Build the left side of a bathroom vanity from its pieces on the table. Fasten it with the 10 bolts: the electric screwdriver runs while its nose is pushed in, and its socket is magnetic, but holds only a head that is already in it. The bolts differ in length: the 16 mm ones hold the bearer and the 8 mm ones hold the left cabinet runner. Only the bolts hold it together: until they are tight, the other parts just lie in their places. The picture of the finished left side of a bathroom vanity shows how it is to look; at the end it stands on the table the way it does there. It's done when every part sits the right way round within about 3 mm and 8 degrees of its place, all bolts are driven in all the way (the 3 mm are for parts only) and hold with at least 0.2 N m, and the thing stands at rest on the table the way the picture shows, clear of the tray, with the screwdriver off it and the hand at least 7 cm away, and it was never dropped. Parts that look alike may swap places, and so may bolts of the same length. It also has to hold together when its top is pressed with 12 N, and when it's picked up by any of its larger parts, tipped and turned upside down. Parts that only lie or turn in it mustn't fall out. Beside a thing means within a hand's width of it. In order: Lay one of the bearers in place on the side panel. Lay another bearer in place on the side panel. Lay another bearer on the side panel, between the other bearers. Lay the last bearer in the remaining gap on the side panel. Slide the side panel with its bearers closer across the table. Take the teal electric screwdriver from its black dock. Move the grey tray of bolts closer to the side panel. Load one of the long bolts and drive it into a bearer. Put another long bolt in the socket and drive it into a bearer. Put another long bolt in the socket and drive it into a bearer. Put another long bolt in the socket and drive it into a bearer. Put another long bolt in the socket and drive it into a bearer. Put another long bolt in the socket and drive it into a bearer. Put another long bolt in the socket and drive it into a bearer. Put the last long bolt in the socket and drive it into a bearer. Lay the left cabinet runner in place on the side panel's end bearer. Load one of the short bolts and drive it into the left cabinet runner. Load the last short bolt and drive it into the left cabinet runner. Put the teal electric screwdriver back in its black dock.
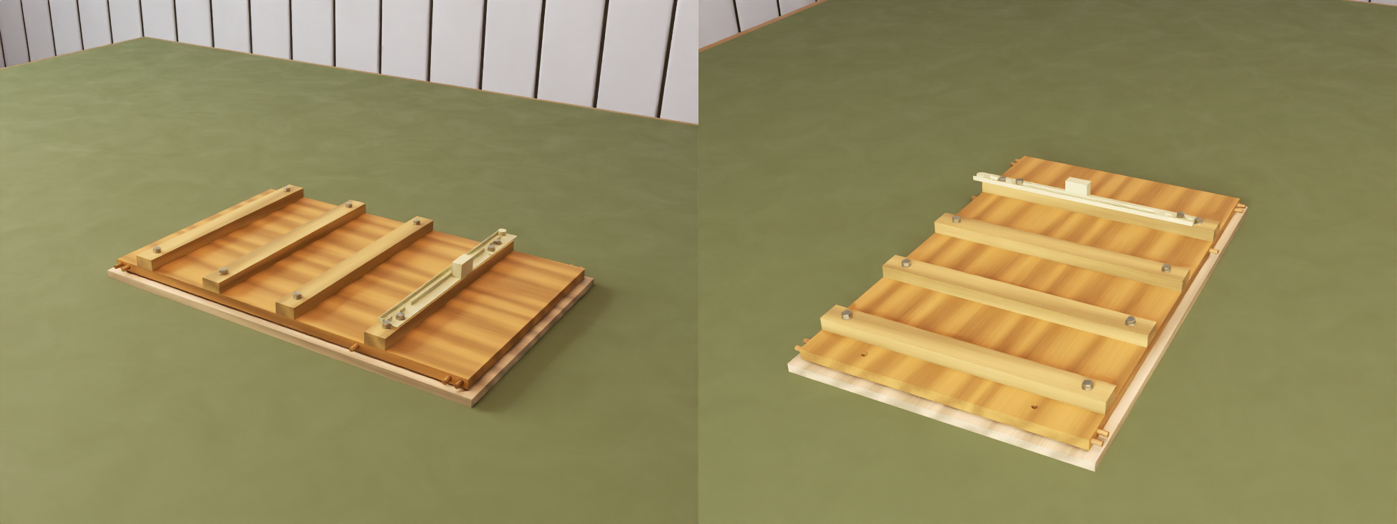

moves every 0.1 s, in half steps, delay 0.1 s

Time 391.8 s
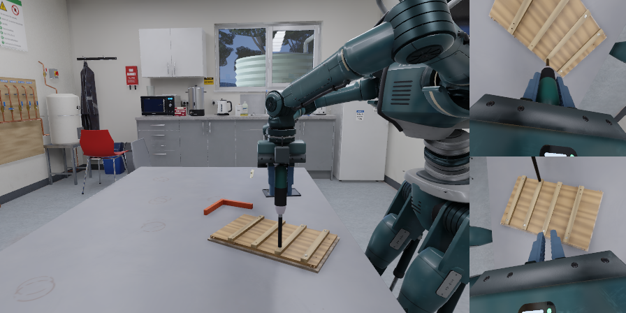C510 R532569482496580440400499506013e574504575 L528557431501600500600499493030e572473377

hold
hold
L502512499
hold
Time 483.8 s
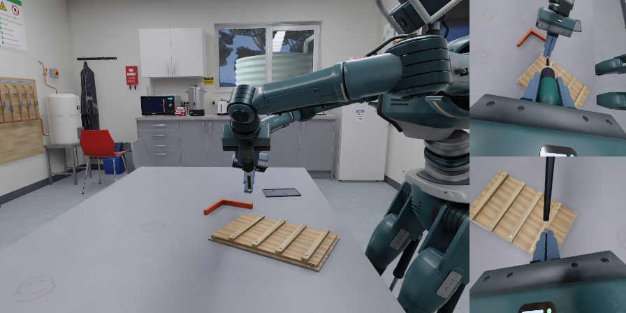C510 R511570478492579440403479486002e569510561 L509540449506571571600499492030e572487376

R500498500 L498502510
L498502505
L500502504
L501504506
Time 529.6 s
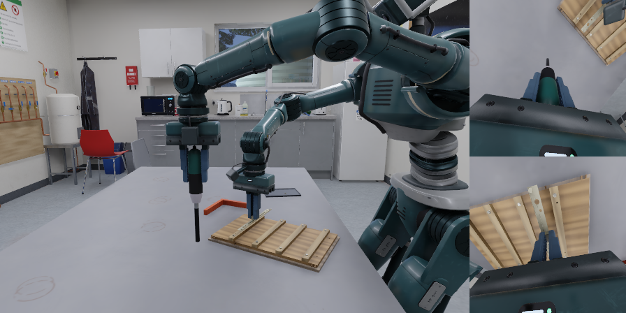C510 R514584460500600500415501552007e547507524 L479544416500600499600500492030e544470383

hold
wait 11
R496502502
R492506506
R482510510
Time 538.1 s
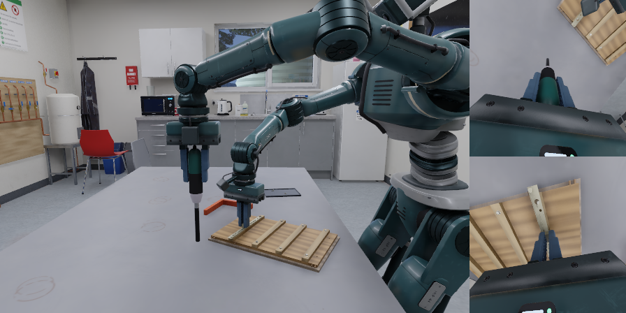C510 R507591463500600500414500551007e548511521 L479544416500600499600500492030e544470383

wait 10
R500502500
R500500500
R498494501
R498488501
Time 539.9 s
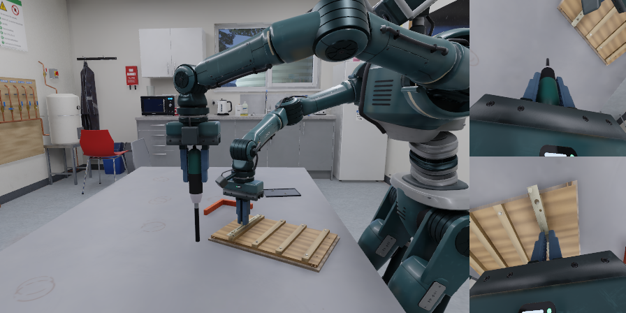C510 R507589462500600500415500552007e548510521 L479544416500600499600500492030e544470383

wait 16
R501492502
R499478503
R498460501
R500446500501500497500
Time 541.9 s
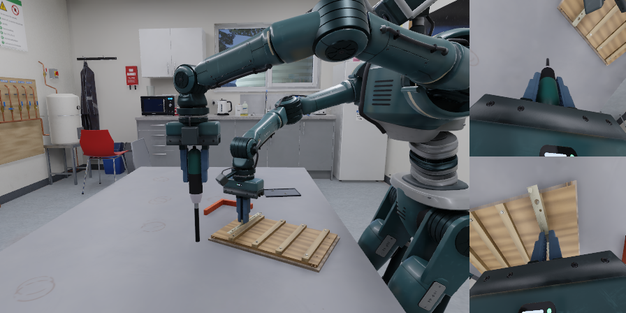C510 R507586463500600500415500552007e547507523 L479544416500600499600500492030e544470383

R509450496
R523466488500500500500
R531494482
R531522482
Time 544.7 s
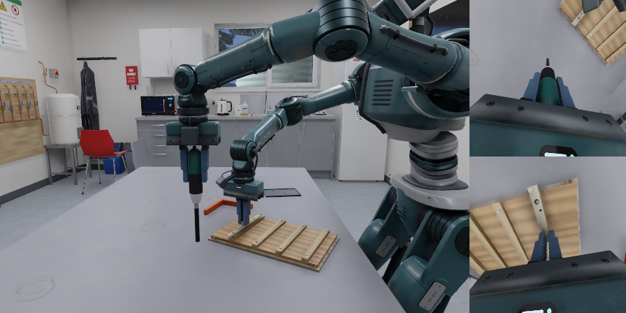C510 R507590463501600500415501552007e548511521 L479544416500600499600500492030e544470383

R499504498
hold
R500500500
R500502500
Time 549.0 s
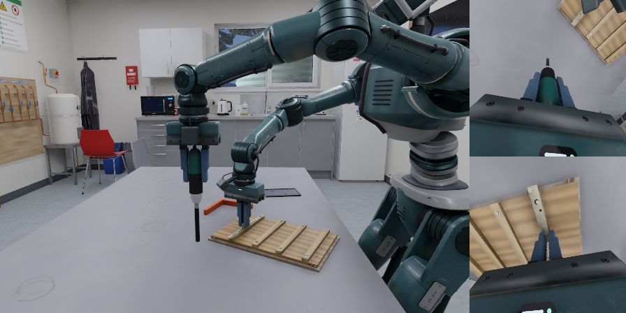C510 R507591463500600500415500552007e548511521 L479544416500600499600500492030e544470383

R502508504502500499500
R504504500500496500500
R504504498
hold
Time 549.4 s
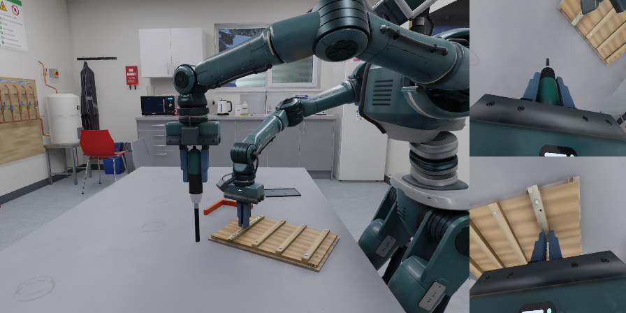C510 R507591463500600501414500552007e548511521 L479544416500600499600500492030e544470383

R498504496
R495504493
R494504496
R496504495
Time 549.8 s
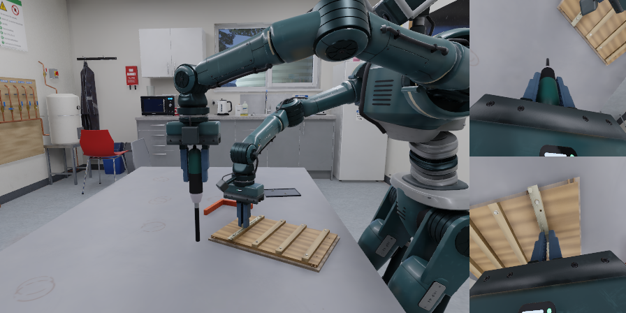C510 R507591463501600501414500552007e549511520 L479544416500600499600500492030e544470383

R498504495498502501500
R500504496498504501500
R502504499498502501500
R501504502
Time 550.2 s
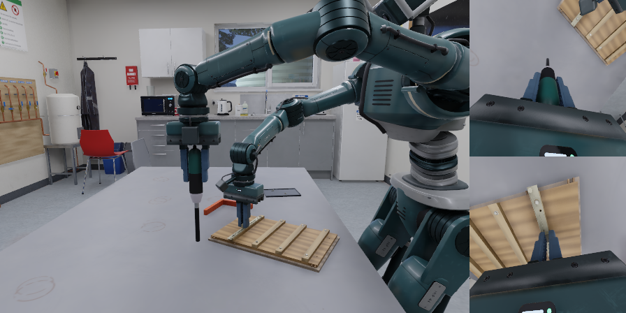C510 R507591463501600501415500552007e549511520 L479544416500600499600500492030e544470383

R499504503498502501500
R499502503
R500502500498500501500
R502502499498498501500
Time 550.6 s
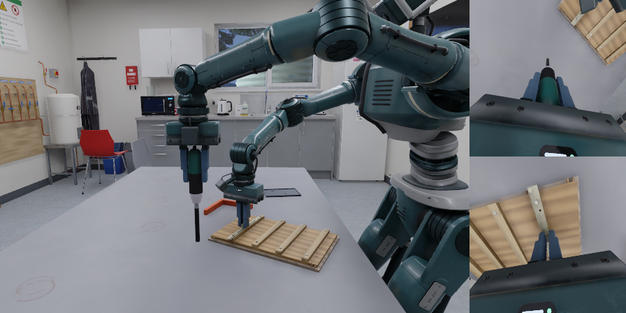C510 R507591463501600500415501553007e548511521 L479544416500600499600500492030e544470383

R503502497498496501500
hold
R498502496500500500500
hold
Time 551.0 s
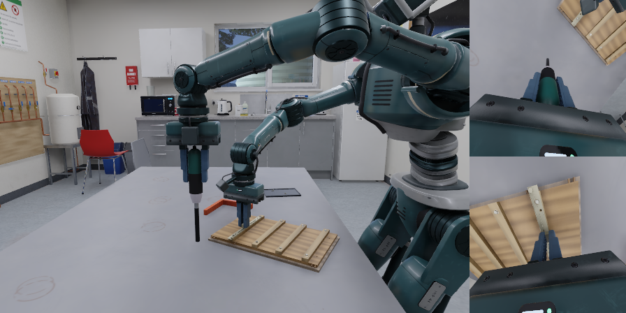C510 R507591463501600500414500552007e549511520 L479544416500600499600500492030e544470383

hold
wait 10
R498502496
R498502495498500501500
R498504495
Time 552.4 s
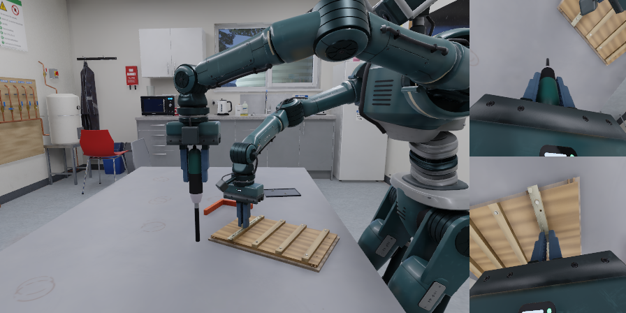C510 R507591463501600500414501552007e549511520 L479544416500600499600500492030e544470383

R496504495498498501500
R498504495498500501500
R499506494498504501500
R502506495
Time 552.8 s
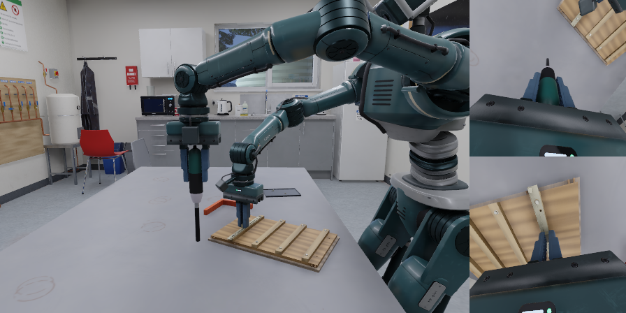C510 R507591463501600500414501552007e549511520 L479544416500600499600500492030e544470383

R502506499498500501500
R503506501
R503506503
R502506505500502500500
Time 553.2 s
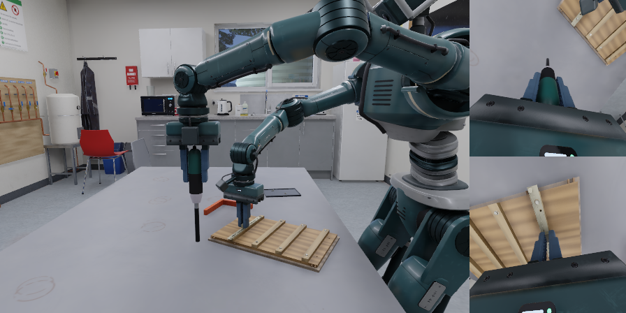C510 R507591463501600500415500552007e548511521 L479544416500600499600500492030e544470383

R501506506500504500500
R500506504500502500500
R503506503500500500500
R505506502500496500500
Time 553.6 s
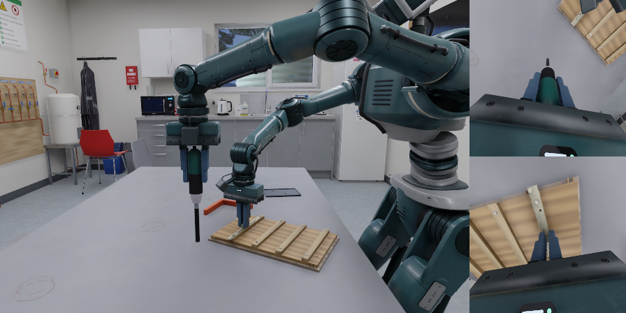C510 R507592463500600500415500552007e549511521 L479544416500600499600500492030e544470383

R504506500
R502506499
R499504498499500498500
R497504497
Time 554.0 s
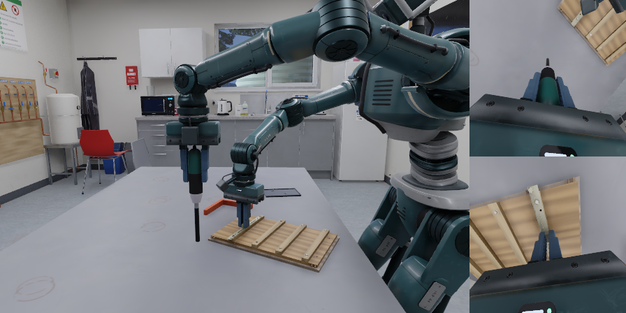C510 R507592463500600500414500552007e549511521 L479544416500600499600500492030e544470383

R495504498500498500500
R497506497501500502500
R500506496501504502500
R501506497
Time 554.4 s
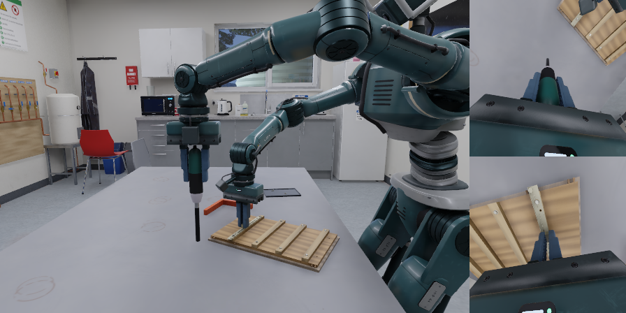C510 R507592463500600500414500552007e549511520 L479544416500600499600500492030e544470383

R503506501500500500500
R502506504
R500506504500502500500
hold
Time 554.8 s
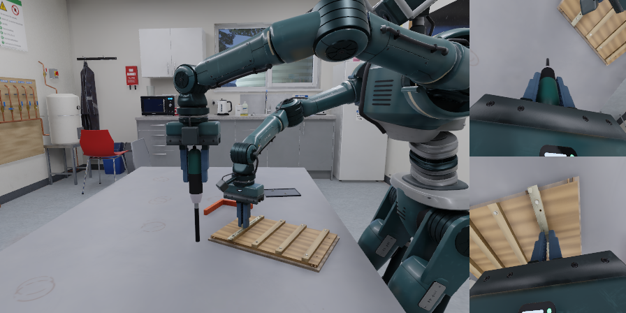C510 R507592463500600500415500552007e548511521 L479544416500600499600500492030e544470383

R501506502500500500500
R502506499500498500500
R504506498500496500500
R501506497
R499506498499500498500
hold
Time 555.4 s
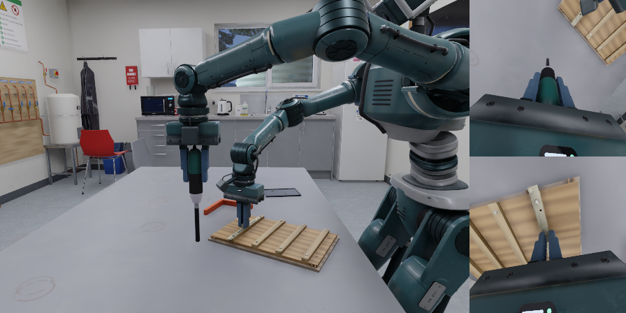C510 R507592463500600500414500552007e549511520 L479544416500600499600500492030e544470383

hold
hold
hold
hold
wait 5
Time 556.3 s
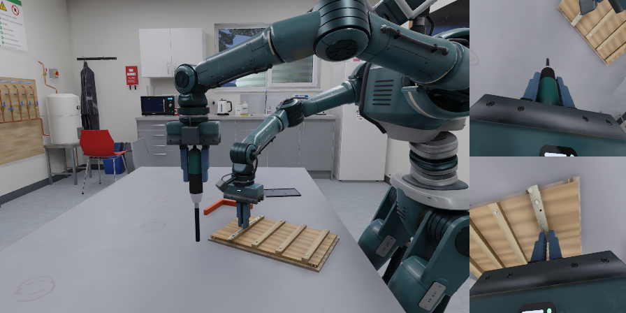C510 R507592463501600500414501552007e549511520 L479544416500600499600500492030e544470383

hold
hold
R500504496
R500502496500500500534
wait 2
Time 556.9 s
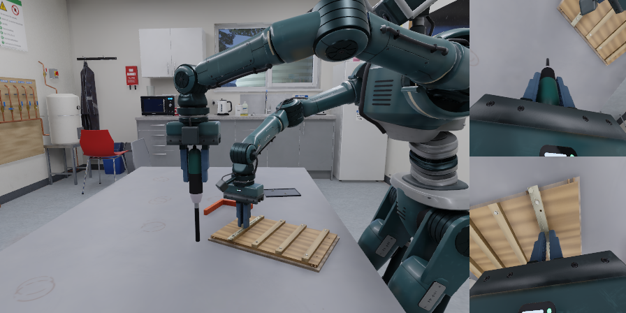C510 R507592463501600500414501552017e549511520 L479544416500600499600500492030e544470383

hold
hold
hold
hold
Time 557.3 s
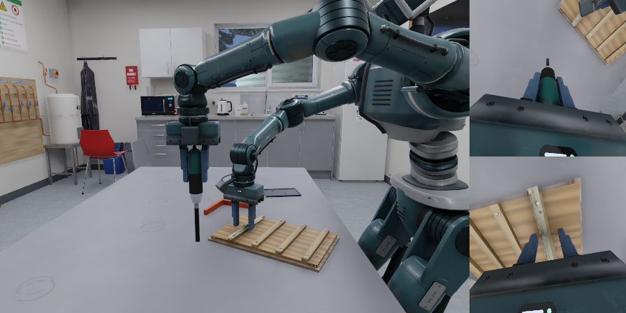C510 R507592463501600500414501552041e549512520 L479544416500600499600500492030e544470383

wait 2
R501496502
R501488502
R499472498
R496454495
R492436491
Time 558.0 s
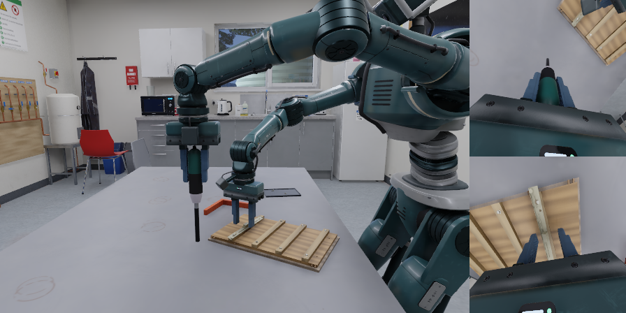C510 R507588463501600500414501552041e548508521 L479544416500600499600500492030e544470383

R490424482
R489418479
R491428480500500500500
R493450488
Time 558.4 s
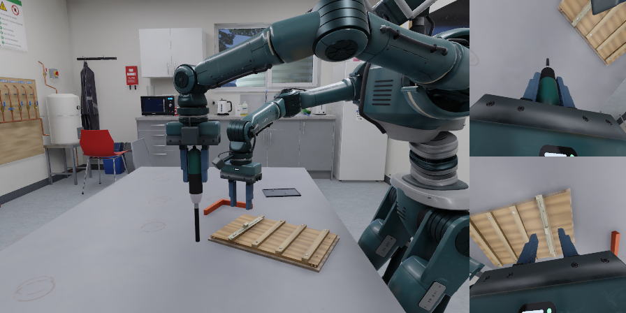C510 R504571459501600500414501552041e546500520 L479544416500600499600500492030e544470383

R495470493
R497488497
hold
hold
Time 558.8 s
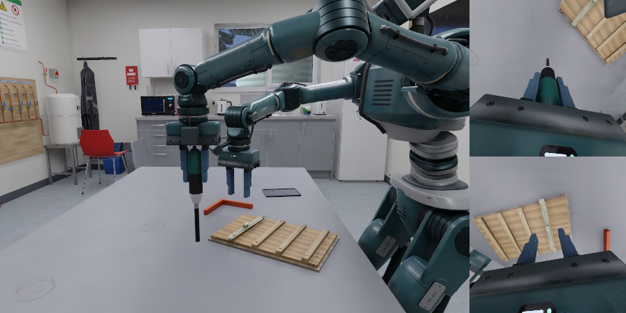C510 R503566458501600500415501552041e546498519 L479544416500600499600500492030e544470383

hold
hold
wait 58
R501504502500500500481
R504516505
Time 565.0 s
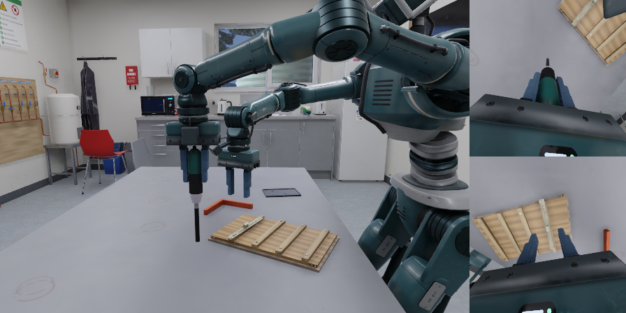C510 R504566458501600500415501552034e546498519 L479544416500600499600500492030e544470383

R509536511500502500500
R516560517500504500500
R521574519500506500500
R521572517
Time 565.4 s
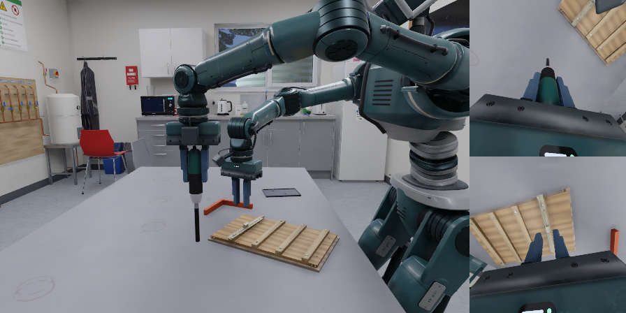C510 R507578461501600500416501554022e547504522 L479544416500600499600500492030e544470383

R515562515498502501500
R508548509500502500500
R503534503
R501520497
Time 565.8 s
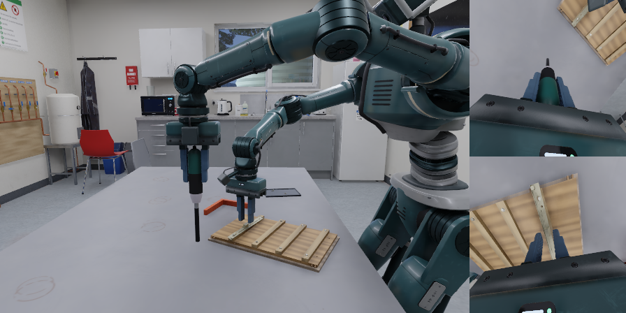C510 R509589463501600500417501555022e548510522 L479544416500600499600500492030e544470383

R500512500
hold
hold
R500500500500500500478
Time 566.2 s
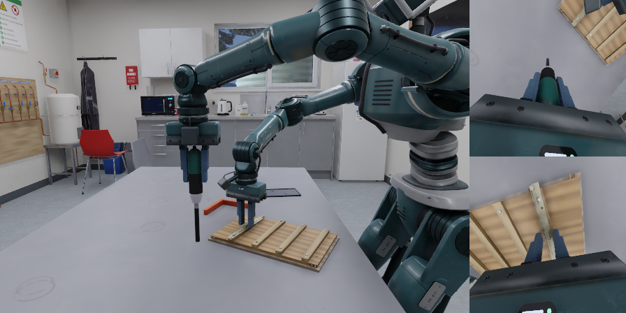C510 R509590463501600500417501555022e548511522 L479544416500600499600500492030e544470383

hold
hold
hold
hold
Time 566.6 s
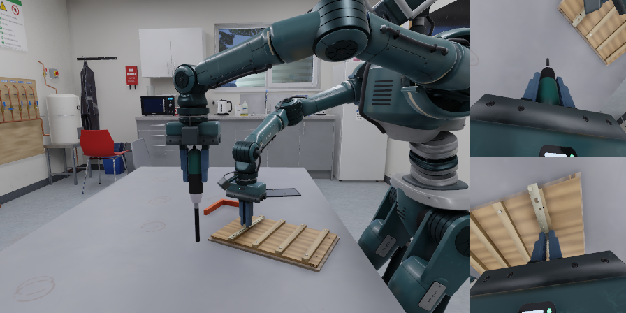C510 R509590463501600500417501555007e548511522 L479544416500600499600500492030e544470383

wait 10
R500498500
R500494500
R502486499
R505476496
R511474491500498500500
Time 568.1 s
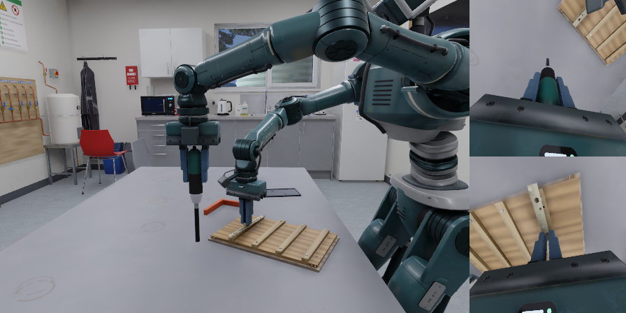C510 R509587462501600500417501555007e548509523 L479544416500600499600500492030e544470383

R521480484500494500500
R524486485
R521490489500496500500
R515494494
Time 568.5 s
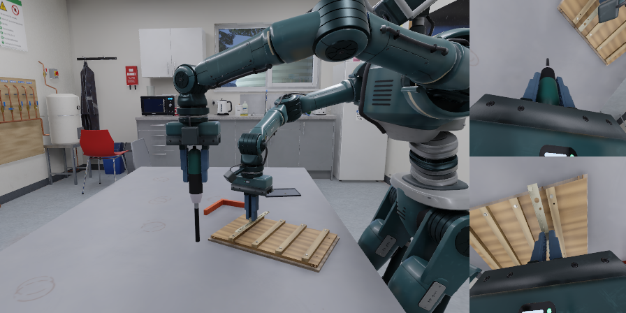C510 R514584460501600500415500553008e547507523 L479544416500600499600500492030e544470383

hold
hold
hold
hold
hold
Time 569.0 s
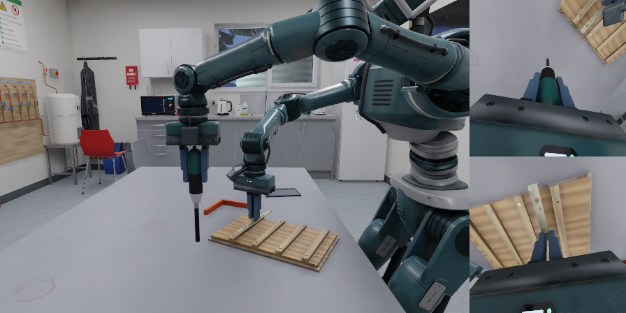C510 R514584459501600500415501552007e547507524 L479544416500600499600500492030e544470383

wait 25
R496502502
R490506507
R483510512
R475514518
R473516518
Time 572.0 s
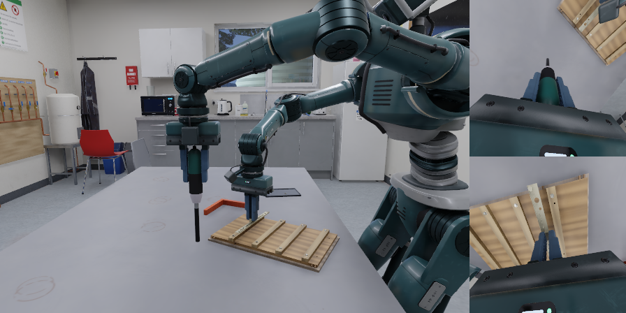C510 R512585461501600500415501552007e547508523 L479544416500600499600500492030e544470383

R480518513
R488516507
R493514503
R496510502
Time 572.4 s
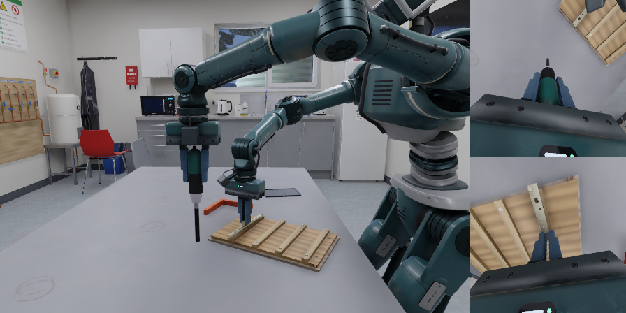C510 R508589464501600500415501552007e548510522 L479544416500600499600500492030e544470383

R498506501
R500504500
R500502500500498500500
R499502498
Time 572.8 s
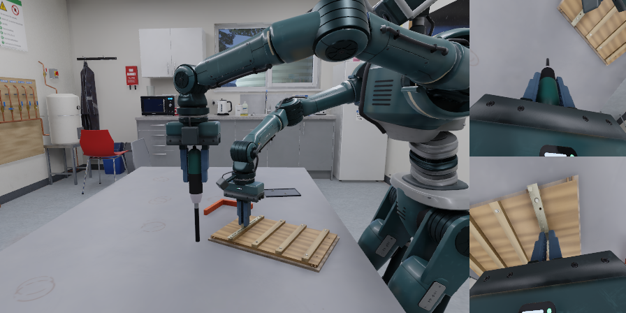C510 R507590464501600500415501552007e548511521 L479544416500600499600500492030e544470383

hold
R501500497
R502500499
R503502501
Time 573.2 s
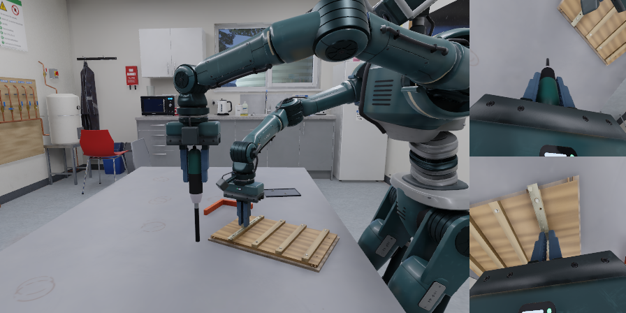C510 R507591464501600501414500552007e548511521 L479544416500600499600500492030e544470383

R501502502
hold
R499502498
hold
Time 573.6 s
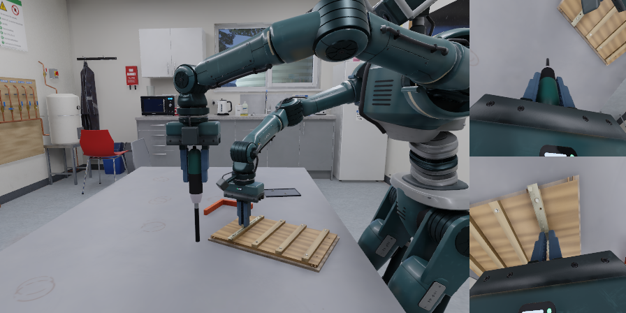C510 R507591464501600501414501552007e548511521 L479544416500600499600500492030e544470383

R501502497
hold
R502504499
hold
R501504497
R499506498
R499508498
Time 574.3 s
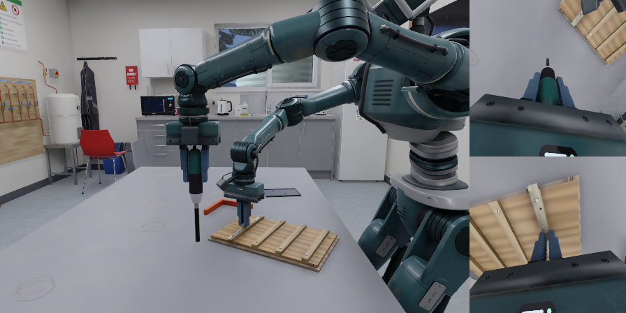C510 R507591464501600501414500552007e548511521 L479544416500600499600500492030e544470383

hold
hold
R500508500498500501500
hold
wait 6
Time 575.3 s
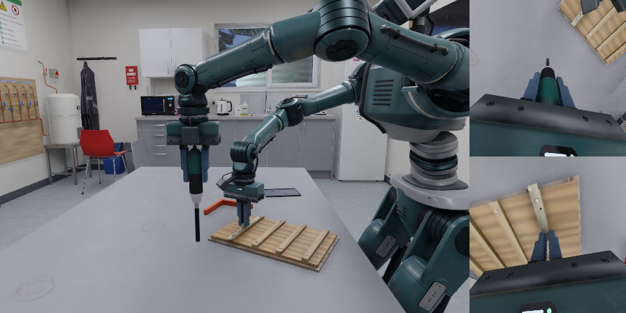C510 R507591464501600501414500552007e548511521 L479544416500600499600500492030e544470383

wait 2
R499508498
hold
R498506496498500501500
R498506496498498501500
R497506497
R498506496498502501500
R501508497
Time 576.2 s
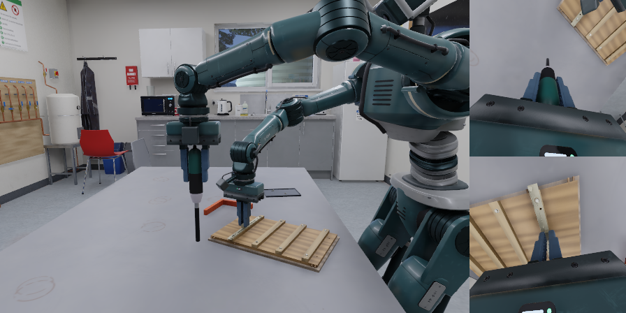C510 R507591464501600500414501551007e548511521 L479544416500600499600500492030e544470383

R504508498
R503508501498500501500
R505508502
R506508504
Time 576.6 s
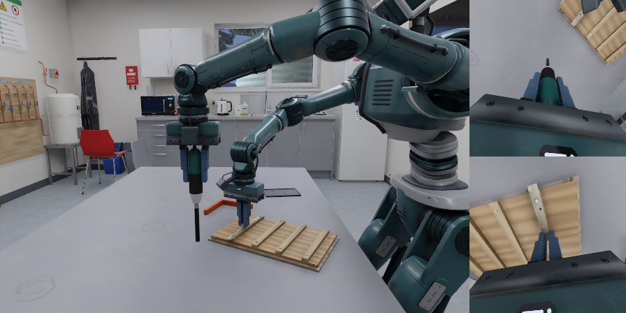C510 R507591464500600500414500552007e548511522 L479544416500600499600500492030e544470383

R502506505500502500500
hold
hold
R503506503501500497500
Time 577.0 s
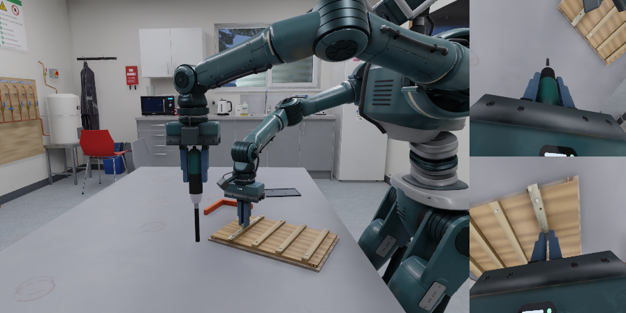C510 R507591464500600500415500552007e548511522 L479544416500600499600500492030e544470383

R505506502501496497500
R504506500
R502504499502498499500
R497504499500500500500
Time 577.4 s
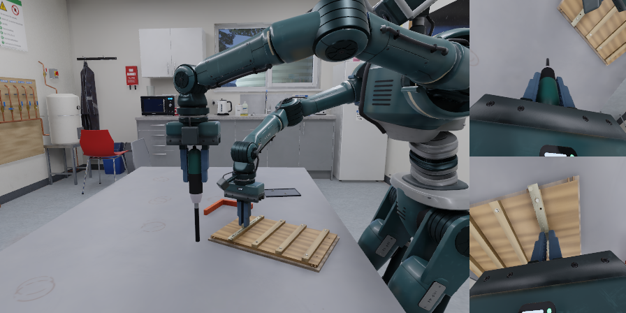C510 R507591464500600500414500551007e548511522 L479544416500600499600500492030e544470383

R497506497
R497506497500498500500
R498506496500502500500
R502506495500504500500
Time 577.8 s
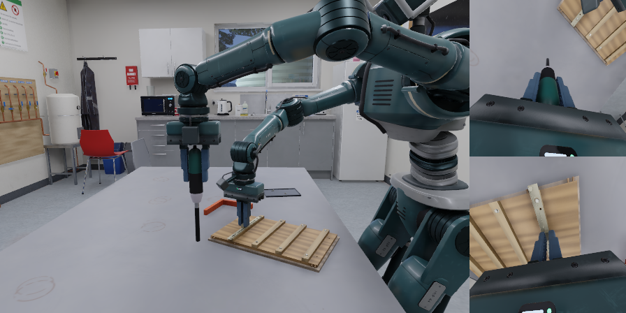C510 R507591464501600500414500551007e548511521 L479544416500600499600500492030e544470383

R504504498500502500500
R503504503500498500500
R502504504500500500500
R500504504500502500500
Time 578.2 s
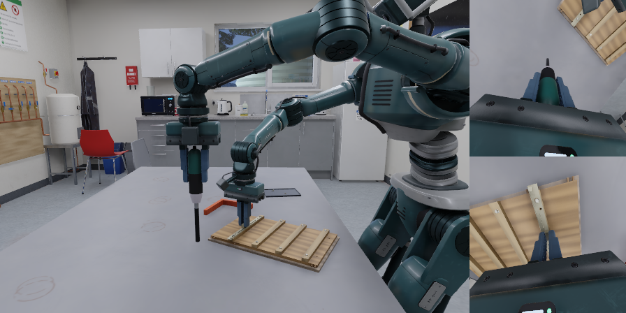C510 R507591464500600500415500552007e548511522 L479544416500600499600500492030e544470383

R502506504
R503506501500498500500
R504506500500496500500
R504506500500496500500
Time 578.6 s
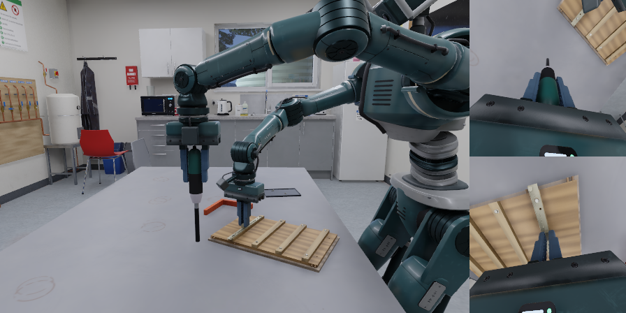C510 R507591464500600500415500552007e548511522 L479544416500600499600500492030e544470383

R502506499499498498500
R502506499499500498500
hold
hold
